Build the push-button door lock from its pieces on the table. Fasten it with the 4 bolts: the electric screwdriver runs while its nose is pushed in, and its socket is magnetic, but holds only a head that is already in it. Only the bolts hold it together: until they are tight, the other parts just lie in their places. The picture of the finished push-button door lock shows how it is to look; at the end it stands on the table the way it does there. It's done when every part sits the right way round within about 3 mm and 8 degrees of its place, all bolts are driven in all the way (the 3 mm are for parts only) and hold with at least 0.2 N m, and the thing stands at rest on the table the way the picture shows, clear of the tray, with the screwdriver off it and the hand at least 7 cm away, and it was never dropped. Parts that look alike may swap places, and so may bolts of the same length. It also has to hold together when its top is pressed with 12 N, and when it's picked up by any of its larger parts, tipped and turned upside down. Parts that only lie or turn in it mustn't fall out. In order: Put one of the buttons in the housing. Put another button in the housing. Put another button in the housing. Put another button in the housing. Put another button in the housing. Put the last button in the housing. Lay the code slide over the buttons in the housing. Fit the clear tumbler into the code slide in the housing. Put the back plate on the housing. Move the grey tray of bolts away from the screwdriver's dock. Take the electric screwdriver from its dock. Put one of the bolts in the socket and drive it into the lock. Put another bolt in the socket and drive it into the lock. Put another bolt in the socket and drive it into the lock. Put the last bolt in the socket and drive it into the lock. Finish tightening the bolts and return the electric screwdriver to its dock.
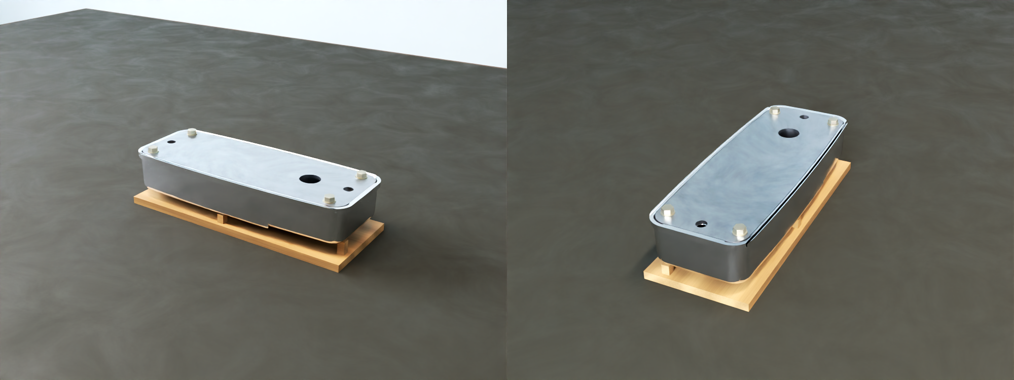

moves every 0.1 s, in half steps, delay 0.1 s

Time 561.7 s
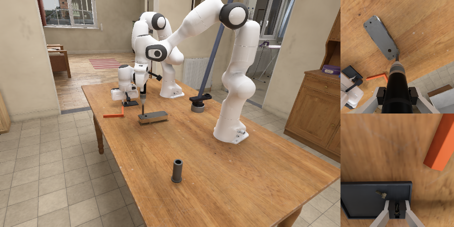C527 R425658587500600500410500456006e470510617 L468599514500600500493500400037e575496498

hold
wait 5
R500500500500500500494
hold
hold
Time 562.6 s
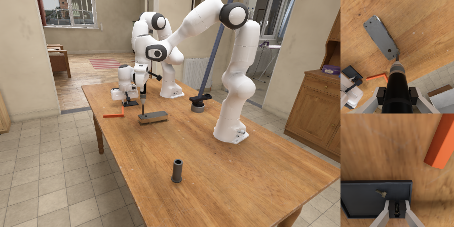C527 R425658588500600500410500456006e470510617 L468599514500600500493500400037e575496498

hold
hold
hold
hold
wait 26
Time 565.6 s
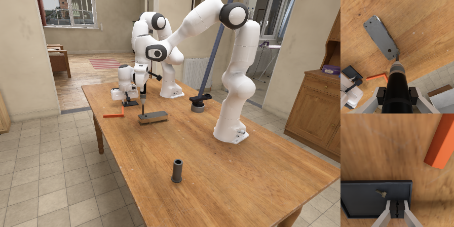C527 R425658588500600500410500456002e470510617 L468599514500600500493500400037e575496498

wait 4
R501492498500502500500
R502480496498504499500
R505466493494512498500
R511458489492522494500
R523454481489536489500
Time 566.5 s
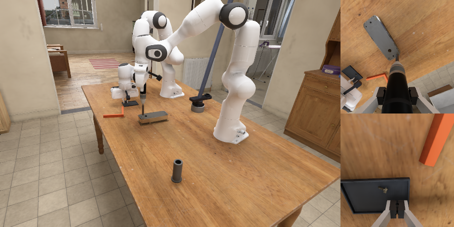C527 R425654587501600498408500460002e473508620 L468599514500600500493500400037e575496498

R530456474485548483500
R536462465482556480500
R540472462482560475500
R542478461484560472500
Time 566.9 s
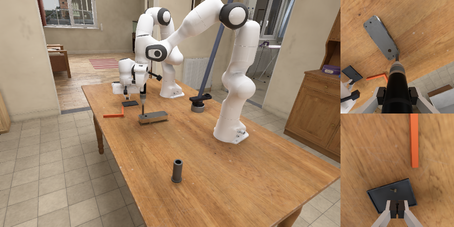C527 R431645582509599486401508492002e479502627 L468599514500600500493500400037e575496498

R540482460484560470500
R540484460485560468500 L501496503500492500500
R540486462487558464500 L500492506500478500500
R538488462488556460500 L500488511500460500500
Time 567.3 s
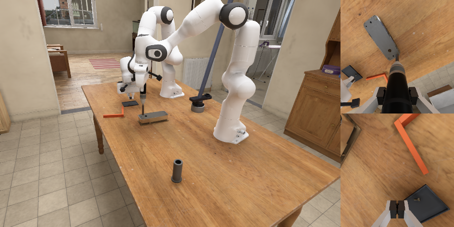C527 R440641573519593469411530535002e482500628 L468599514500600500495500400037e575496499

R536488461491554459500 L500484515500448500500
R535490463492554456500 L501482518500440500500
R534488466493552454500 L503480519500436500500
R533488468496550453500 L503480519500432500500
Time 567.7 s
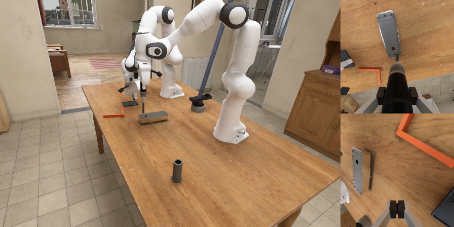C527 R448638565529583452445555563002e483500629 L468596517500600500531500405037e576496499

R532488470497546451500 L500478520500432500500
R531490472498544447500 L502476522500432500500
R529490473497544445500 L505472524500432500500
R527490472500542444500 L506470526500432500500
